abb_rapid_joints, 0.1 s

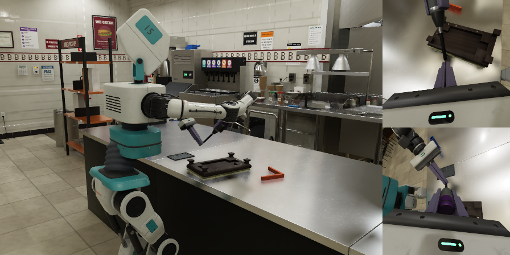R joints 82 25 -72 56 -59 93 -37, 531 -66 212, -30 63 -71, 85 -16 -50, 33. L joints 82 45 -96 111 -101 41 3, 484 35 112, 27 -58 -77, -91 -42 0, 2. Torso joints 329. Base. Camera -669 -1424 588, 58 79 -20, 80 -60 0
T_ROB_R: MoveAbsJ [82.3,25.2,-72.5,55.7,-59.2,93.3,-36.6], vmax, fine, tool0;
T_ROB_R: g_MoveTo 33.1;
T_ROB_L: MoveAbsJ [82.5,45.4,-96.4,111.1,-100.7,41.5,2.5], vmax, fine, tool0;
T_ROB_L: g_MoveTo 1.6;
Set_torso [329.3];
Set_base [0.0,0.0,0.0];

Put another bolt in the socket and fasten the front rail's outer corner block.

T_ROB_R: MoveAbsJ [83.0,25.6,-74.3,56.6,-57.8,92.1,-19.8], vmax, fine, tool0;
T_ROB_R: g_MoveTo 0.3;
T_ROB_L: MoveAbsJ [82.6,45.5,-96.3,111.2,-100.6,41.6,2.5], vmax, fine, tool0;
T_ROB_L: g_MoveTo 0.0;
